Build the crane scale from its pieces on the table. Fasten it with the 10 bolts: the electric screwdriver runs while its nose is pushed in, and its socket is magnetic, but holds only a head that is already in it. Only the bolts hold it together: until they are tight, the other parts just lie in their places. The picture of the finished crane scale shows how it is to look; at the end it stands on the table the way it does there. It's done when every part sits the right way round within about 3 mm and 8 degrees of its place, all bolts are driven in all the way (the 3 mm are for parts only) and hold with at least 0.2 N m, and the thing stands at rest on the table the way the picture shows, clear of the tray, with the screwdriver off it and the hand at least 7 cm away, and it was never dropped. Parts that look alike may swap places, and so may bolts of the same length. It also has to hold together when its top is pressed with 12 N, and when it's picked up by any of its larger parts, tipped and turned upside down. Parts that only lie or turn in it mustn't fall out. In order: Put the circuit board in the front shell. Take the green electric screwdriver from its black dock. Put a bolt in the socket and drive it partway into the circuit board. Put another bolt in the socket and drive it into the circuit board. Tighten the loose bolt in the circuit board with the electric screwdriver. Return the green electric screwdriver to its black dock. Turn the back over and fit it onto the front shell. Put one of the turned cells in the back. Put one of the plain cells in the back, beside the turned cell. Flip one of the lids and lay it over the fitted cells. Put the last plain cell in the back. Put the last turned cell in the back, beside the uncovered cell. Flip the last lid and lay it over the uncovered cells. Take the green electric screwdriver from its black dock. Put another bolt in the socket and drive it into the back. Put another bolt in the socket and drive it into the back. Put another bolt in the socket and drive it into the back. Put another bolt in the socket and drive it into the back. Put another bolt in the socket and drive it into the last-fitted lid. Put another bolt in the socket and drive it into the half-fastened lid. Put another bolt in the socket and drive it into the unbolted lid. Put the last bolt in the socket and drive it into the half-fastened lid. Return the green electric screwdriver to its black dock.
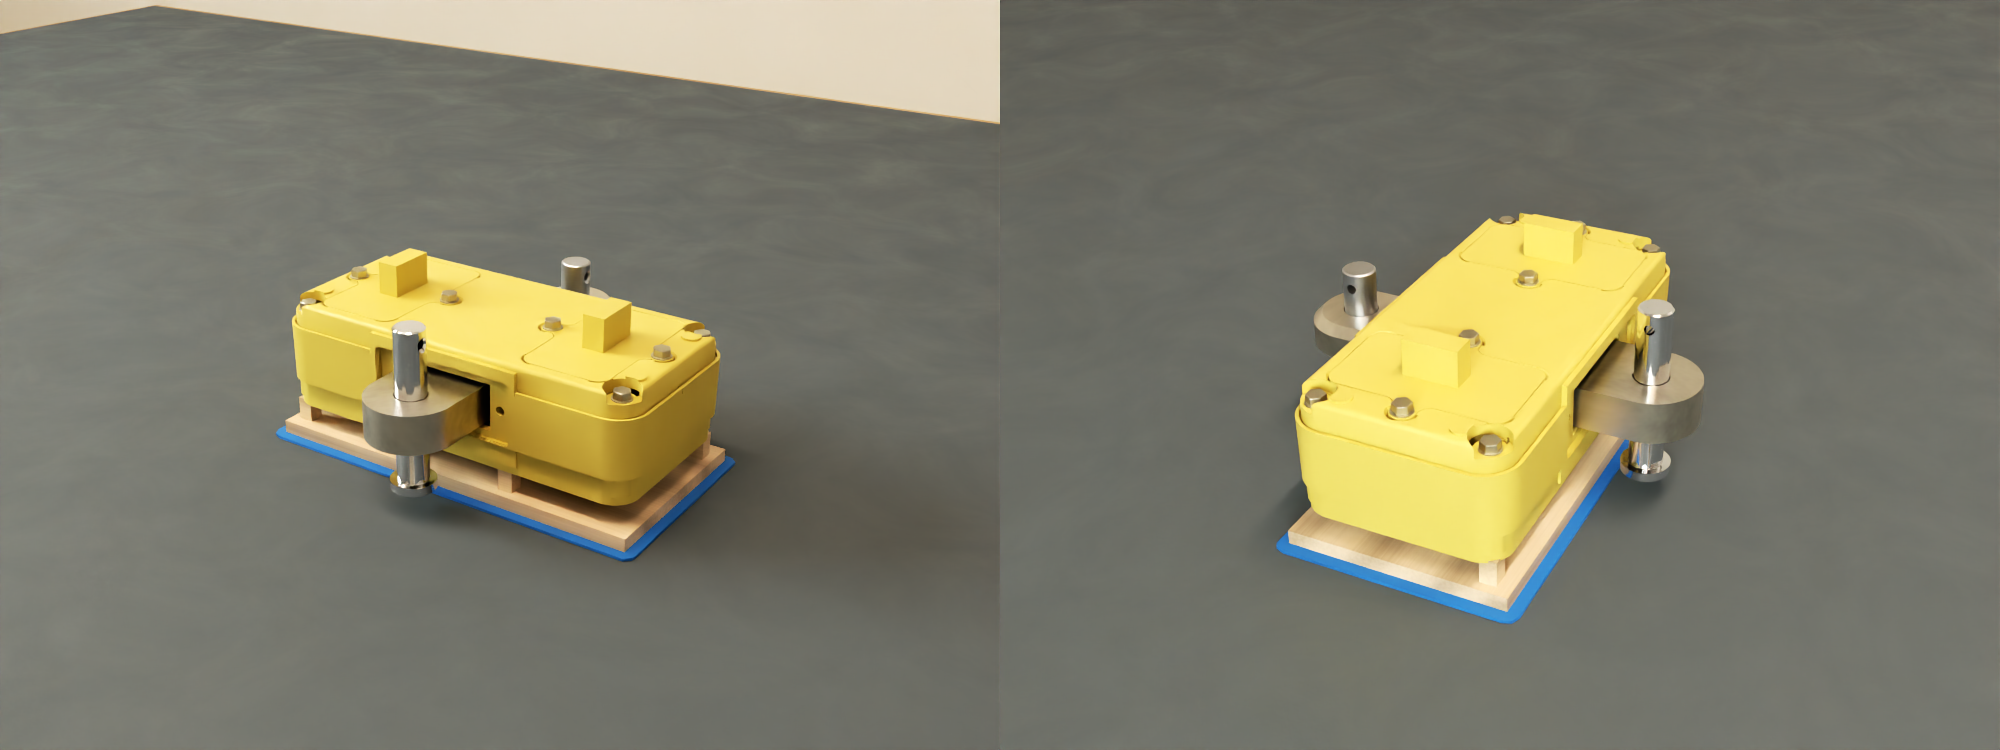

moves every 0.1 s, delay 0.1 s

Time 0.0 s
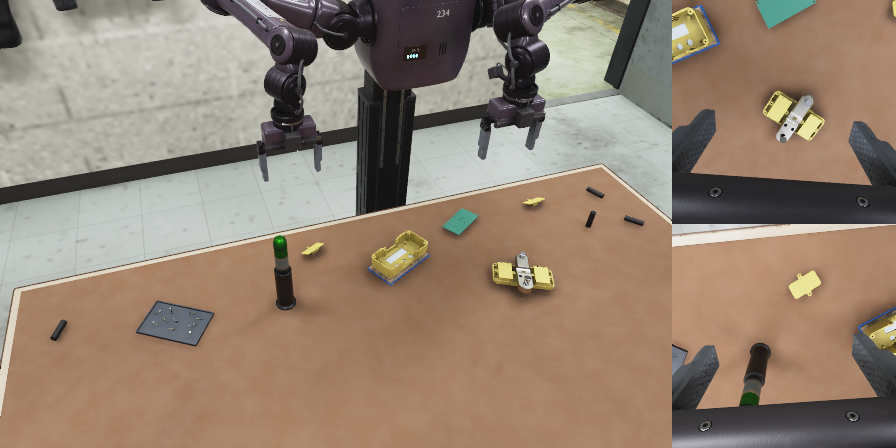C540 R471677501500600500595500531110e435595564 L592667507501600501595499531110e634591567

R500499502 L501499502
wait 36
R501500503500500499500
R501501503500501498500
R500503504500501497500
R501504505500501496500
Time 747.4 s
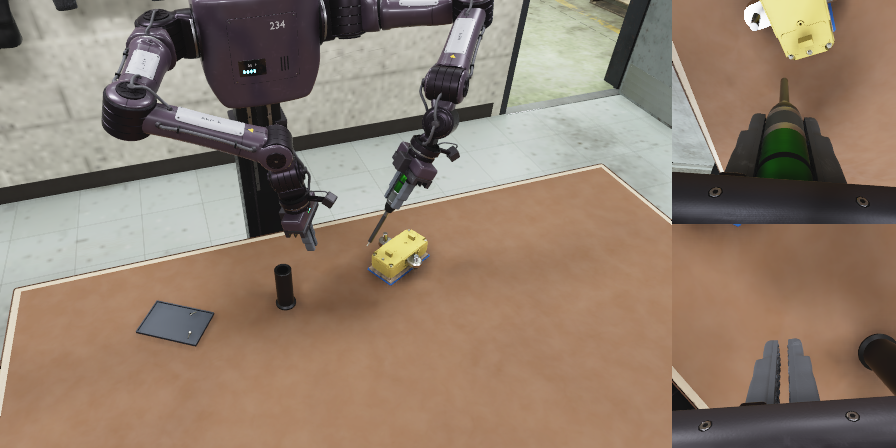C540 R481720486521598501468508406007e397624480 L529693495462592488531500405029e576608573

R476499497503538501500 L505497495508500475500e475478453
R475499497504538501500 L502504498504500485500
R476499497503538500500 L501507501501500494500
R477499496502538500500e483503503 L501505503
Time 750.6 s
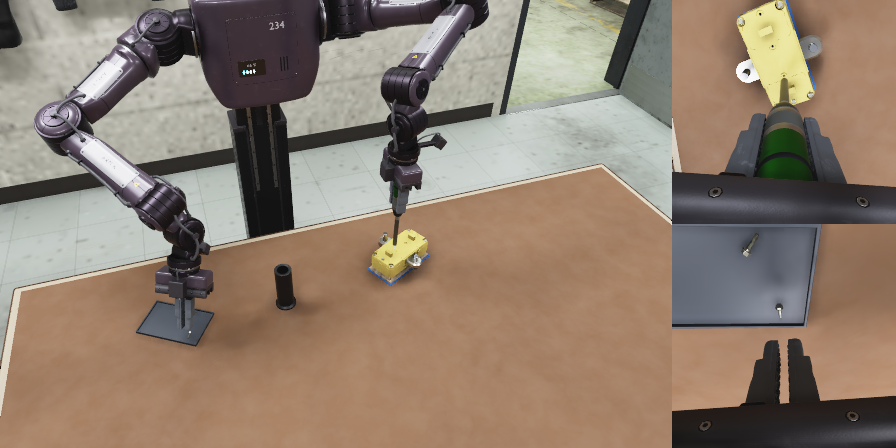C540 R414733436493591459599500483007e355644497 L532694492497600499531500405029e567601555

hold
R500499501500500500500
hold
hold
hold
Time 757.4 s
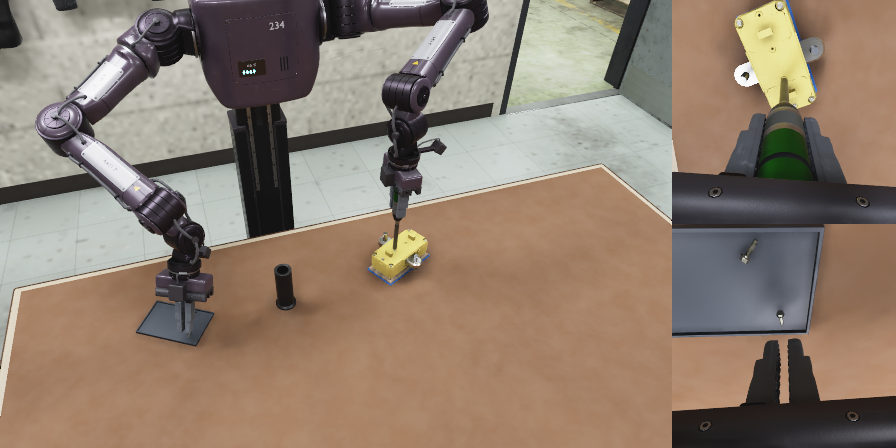C540 R414735436493591459599500483007e355644498 L532698493497600499531500405029e567602554

L499502501500500500500
L499502501
L500504501
L500504501
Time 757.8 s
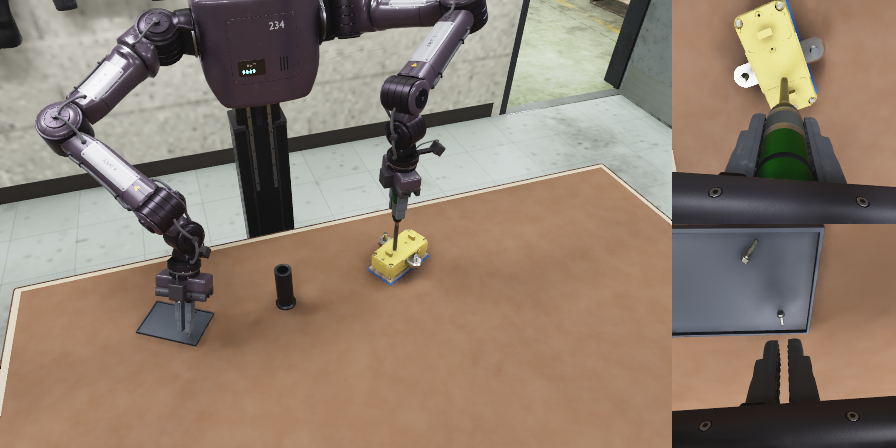C540 R414735436493591458599500483007e355644498 L532699493498600499531500405029e567603553

L500504502
hold
L501503502
hold
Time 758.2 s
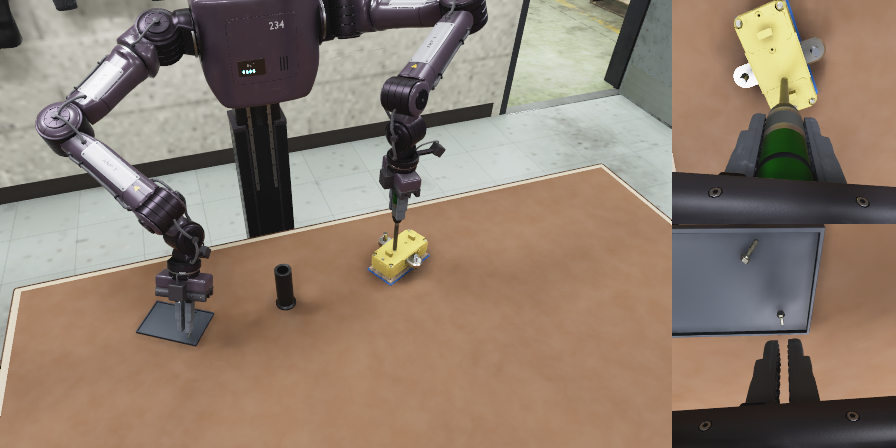C540 R414735436493591458599500483007e355644498 L532700493498600499531500405029e567603553

hold
L500503501
hold
hold
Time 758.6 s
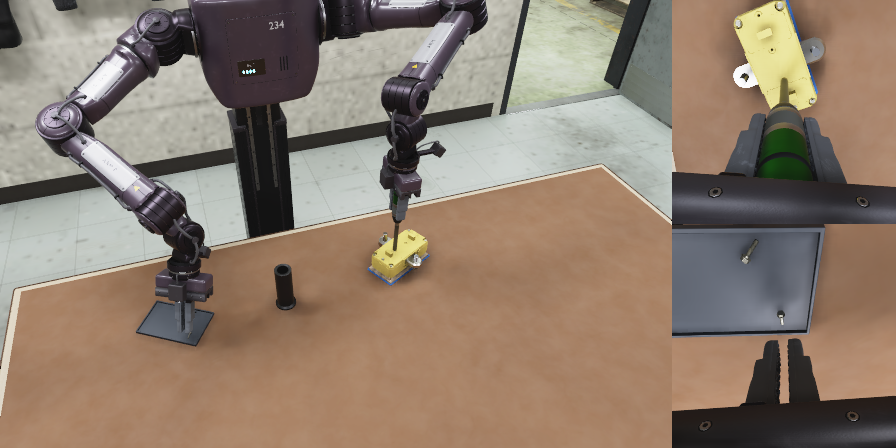C540 R414735436493591458599500483007e355644498 L532700493497600499531500405029e567603553

L500503502
hold
hold
hold
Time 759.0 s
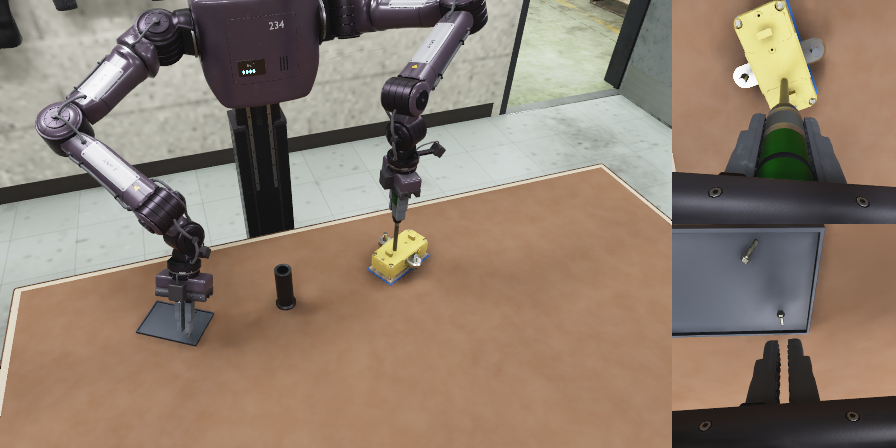C540 R414735436493591458599500483007e355644498 L532700493498600499531500405029e567603553

L500503502
hold
hold
L500504502
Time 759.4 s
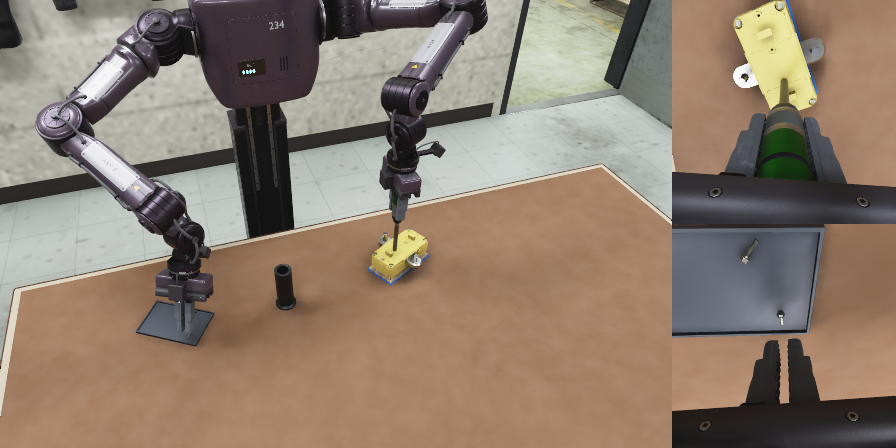C540 R414735436493591458599500483007e355644498 L532700493498600499531500405029e567603553

hold
hold
hold
hold
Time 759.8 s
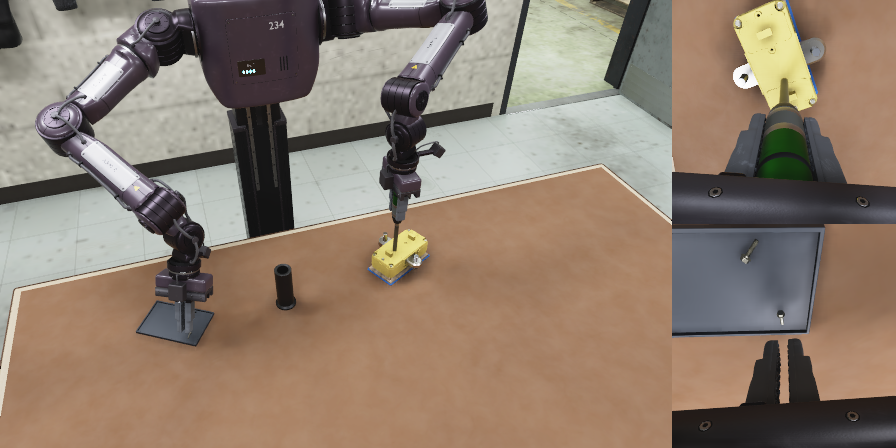C540 R414735436493591458599500483007e355644498 L532700493498600499531500405029e567603553

L500504501
hold
hold
hold
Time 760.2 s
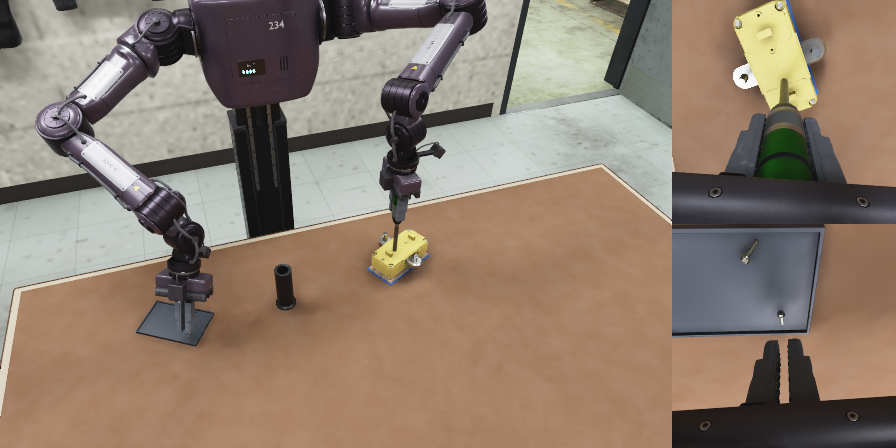C540 R414735436493591458599500483007e355644498 L532700493498600500531500405029e567603553

hold
hold
hold
hold
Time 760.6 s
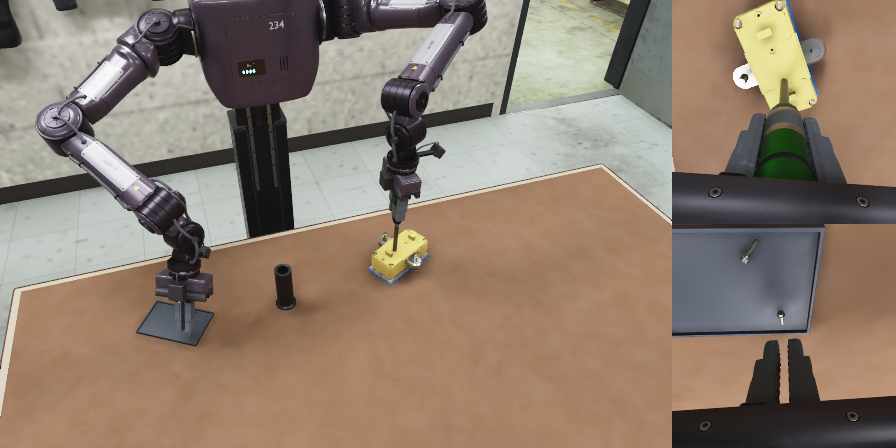C540 R414735436493591458599500483007e355644498 L532700493498600500531500405029e567603553

hold
L501504502
hold
hold
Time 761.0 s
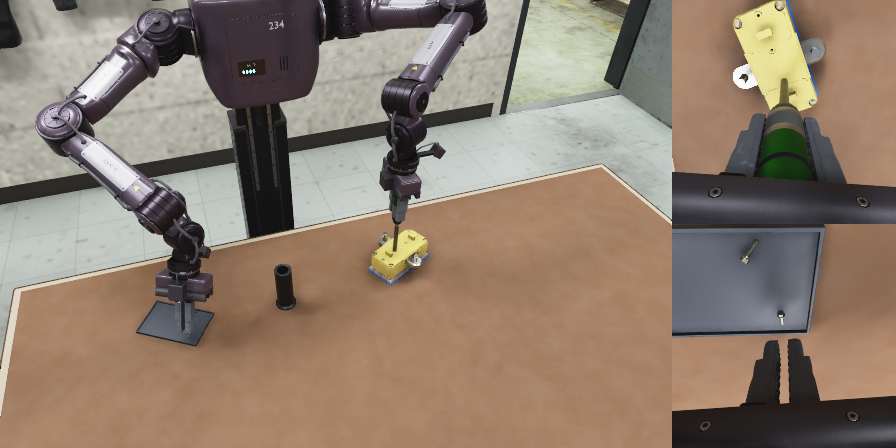C540 R414735436493591458599500483007e355644498 L532701493497600499531500405029e567603553

hold
L500504502
hold
hold
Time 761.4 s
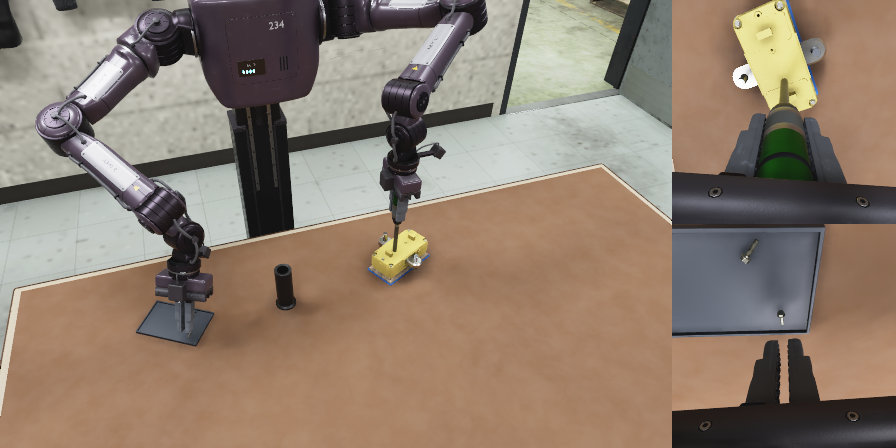C540 R414735436493591458599500483007e355644498 L532701493497600499531500405029e567604553

hold
hold
L500504502
hold
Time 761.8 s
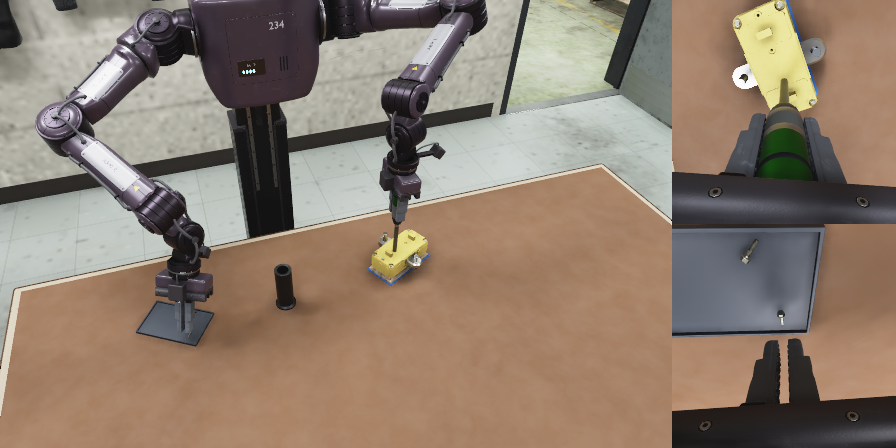C540 R414735436493591458599500483007e355644498 L532701493497600499531500405029e567604553

hold
hold
hold
hold
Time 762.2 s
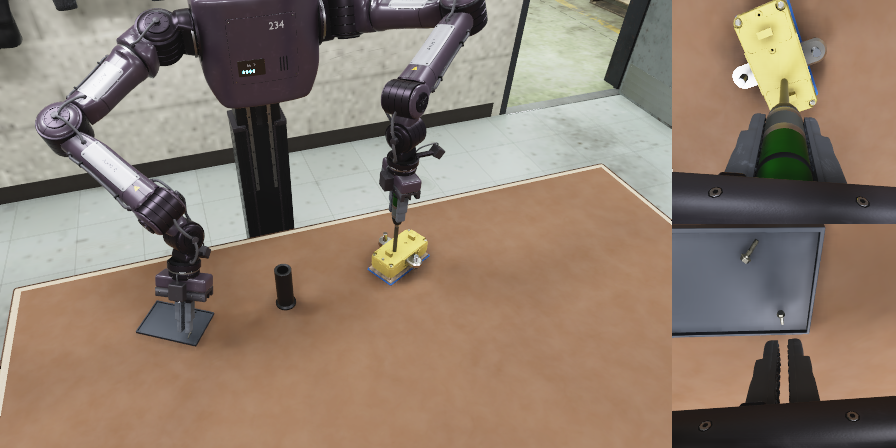C540 R414735436493591458599500483007e355644498 L532701493498600499532500405029e567604553

L500504502
L500504501
hold
hold
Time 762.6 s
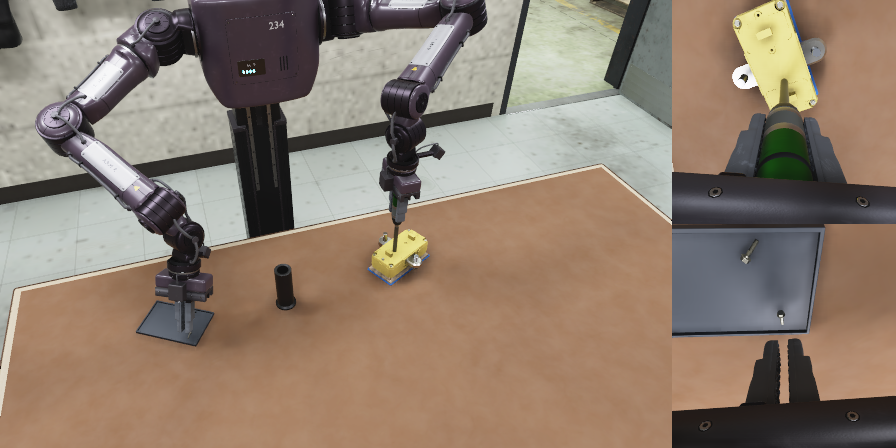C540 R414735436493591458599500483007e355644498 L532701493498600499531500405029e567604553

hold
L500504502
hold
hold
hold
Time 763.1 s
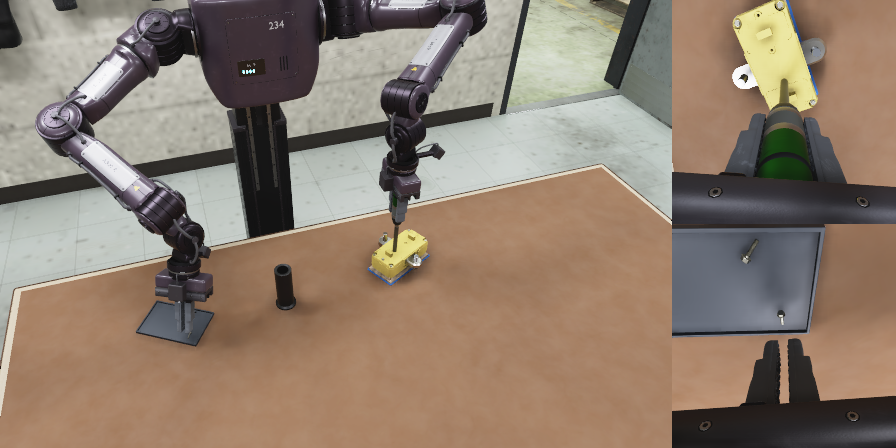C540 R414735436493591458599500483007e355644498 L532701493498600499531500405029e567604553

hold
L501505502
hold
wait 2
L500505501
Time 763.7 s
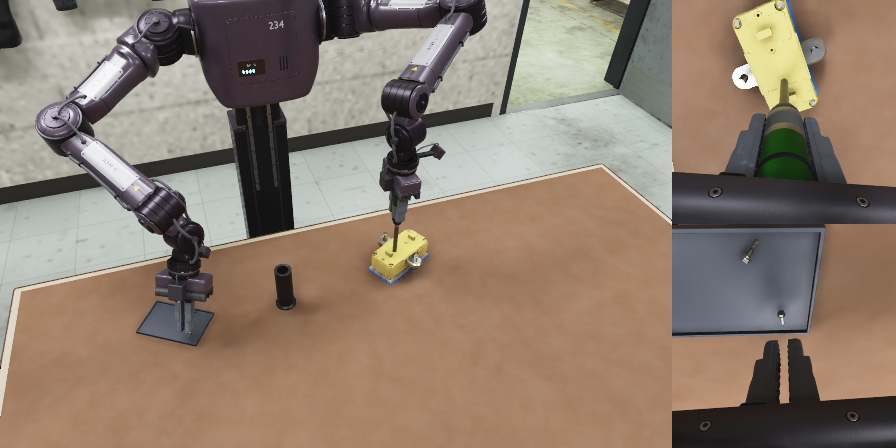C540 R414735436493591458599500483007e355644498 L532701493497600499531500405029e567604553

hold
hold
hold
hold
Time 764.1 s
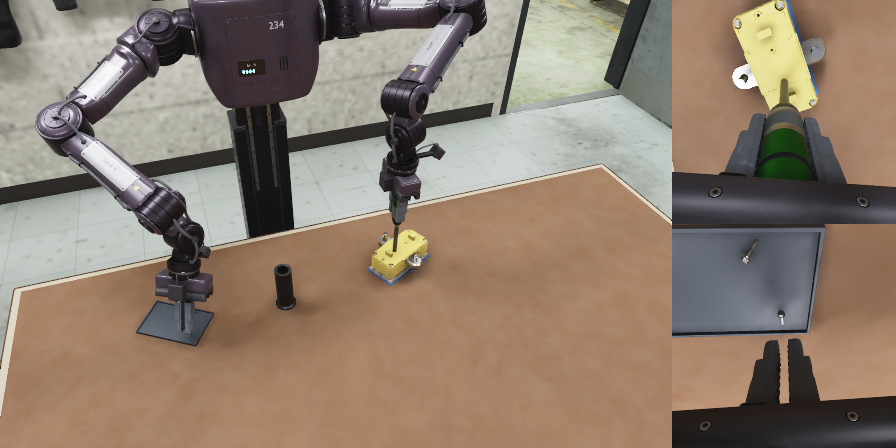C540 R414735436493591458599500483007e355644498 L532701493498600500531500405029e567604553

hold
hold
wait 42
R500502501 L500502502
R500504501 L501499502
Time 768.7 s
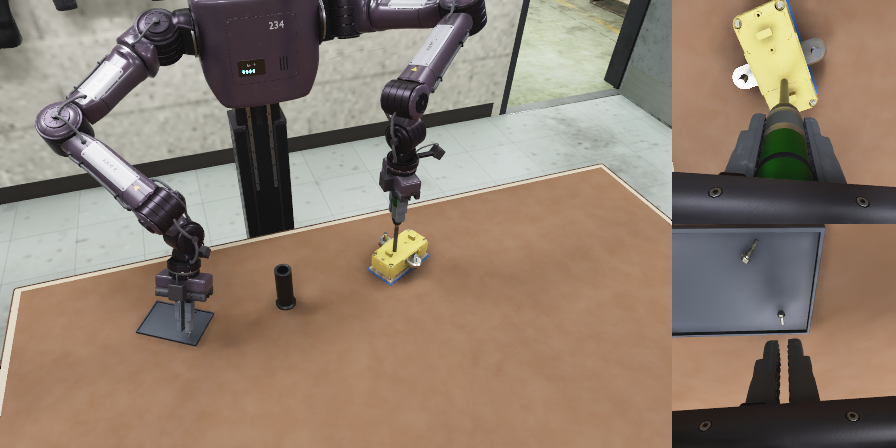C540 R414735436493591458599500483007e355644498 L532701493498600500531500405029e567604552

R500506501 L501495502
R501506501500499500500 L500492502
R500506501 L500486502e498492500
R500506501 L500480502
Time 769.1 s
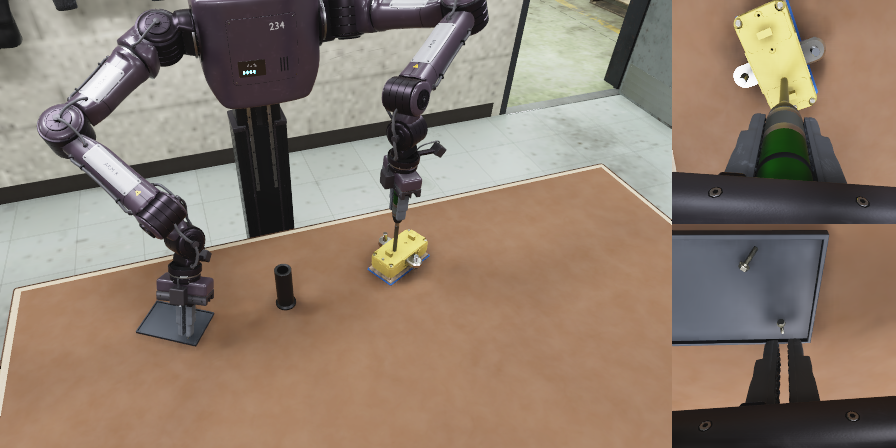C540 R414738436493591459599500484007e356645498 L532699493497600499531500405029e567603554

R499506502 L500482502
R499507502 L499486502
R500505503 L500492501
R500503505 L500497500
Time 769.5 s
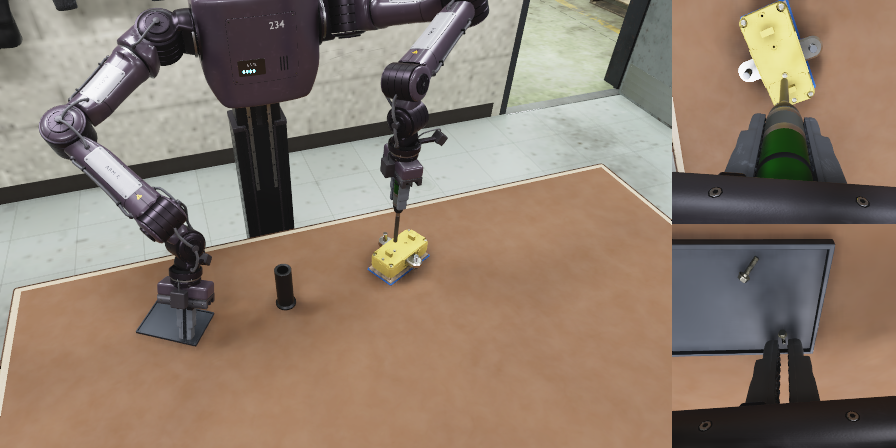C540 R414741436493591459599500484007e356646498 L532692493497600499531500405029e567600555

R500499505
R500497505
R500495503502500500497
R500493501505500499500
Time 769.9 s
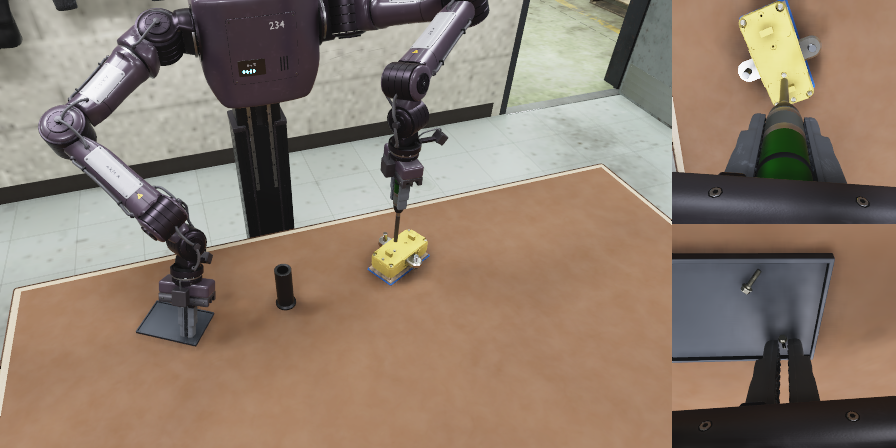C540 R414741438493591459599500484007e356646498 L532692493497600499531500405029e567599555

R501493500510500498500
R500495501514500498500
R500496501516500498509
R500495501517500497500
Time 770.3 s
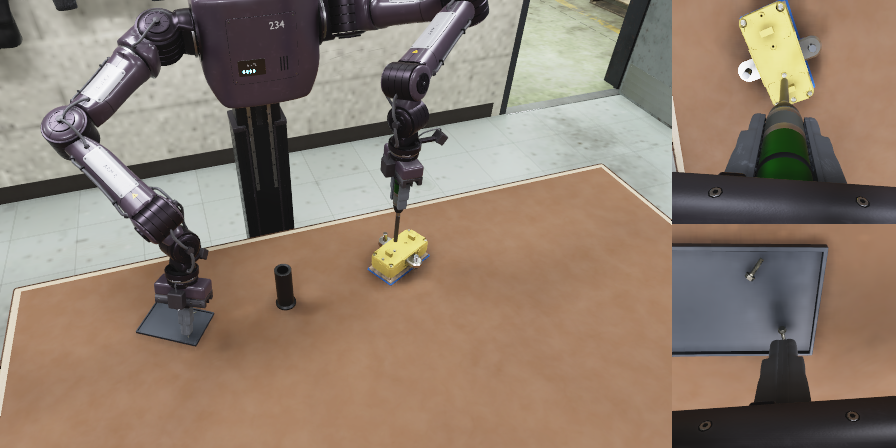C540 R414738438496597475599500484000e358645496 L532692493497600499531500405029e567599555

R500495501514500497500
R500496501509500498500
R500498502505500500500
hold
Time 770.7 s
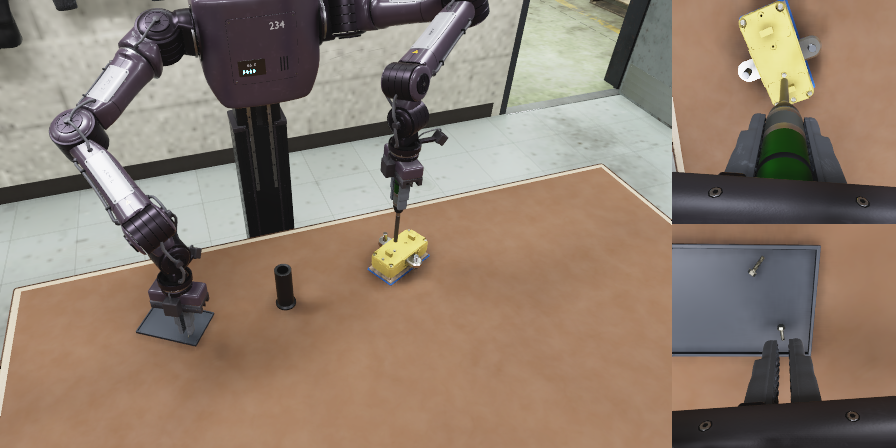C540 R414737438499600493599500484008e364645493 L532692493497600499531500405029e567599555

R500499501500500500500
hold
hold
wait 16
R500501501
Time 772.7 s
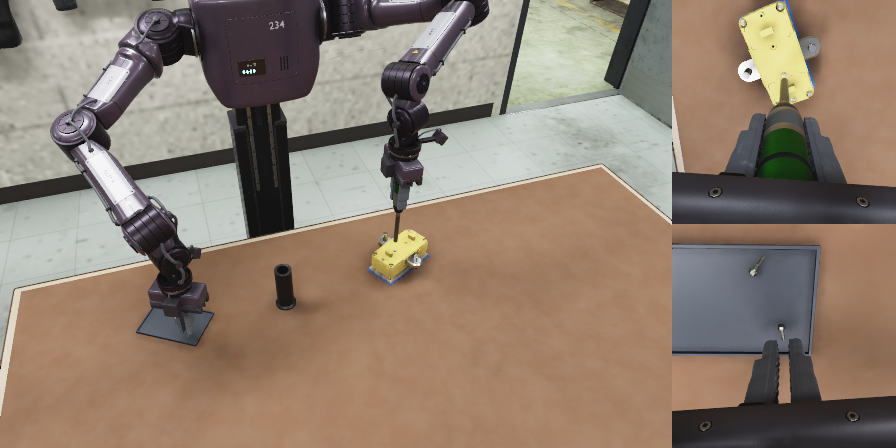C540 R414737438499600493599500484008e365645492 L532692493497600499531500405029e567599555

R499503500500499500503
R499504500500498500503
R500504500500498500503
R500505500500499500503
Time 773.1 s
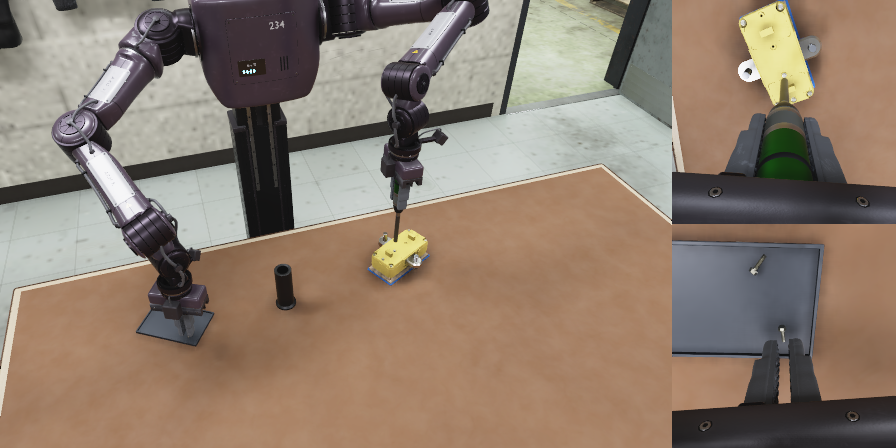C540 R414739437499600493599500486008e366645492 L532692493497600499531500405029e567599555

R499506501499499500503
R499506501499499500497e503500498
R499506501
R500503501
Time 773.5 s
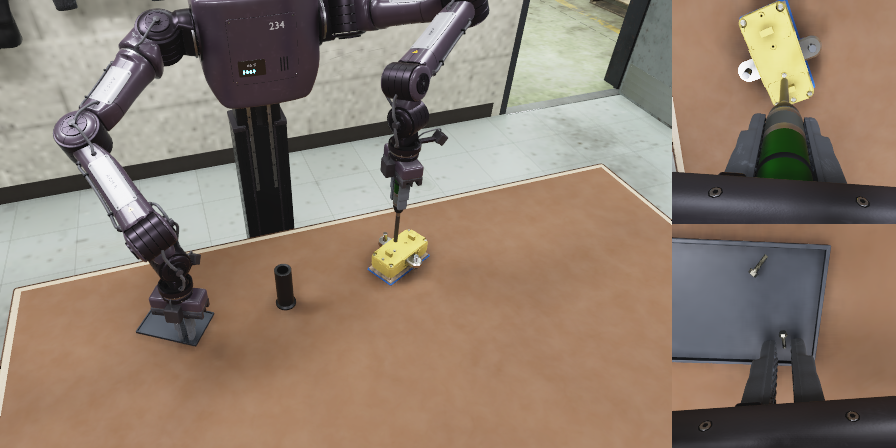C540 R414742437499600493599500487011e366646492 L532692493497600499531500405029e567600555

hold
R500500502500500500494
hold
R500500501
